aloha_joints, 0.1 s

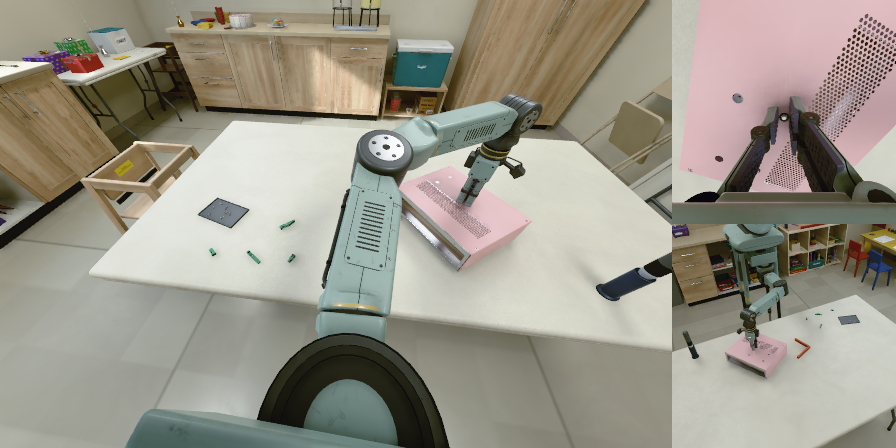R joints -2 103 95 62 76 91 60, 791 -314 115, 0 0 -100, -87 50 0, 13. Torso joints 607. Base. Camera 233 11 574, 65 9 -75, 13 -99 0
[-0.041, 1.794, 1.657, 1.088, 1.334, 1.594, 1.055, 0.11, 0.607, 0.000, 0.000, 0.000]

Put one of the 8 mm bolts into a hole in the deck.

[-0.042, 1.794, 1.657, 1.088, 1.334, 1.594, 1.055, 0.15, 0.607, 0.000, 0.000, 0.000]
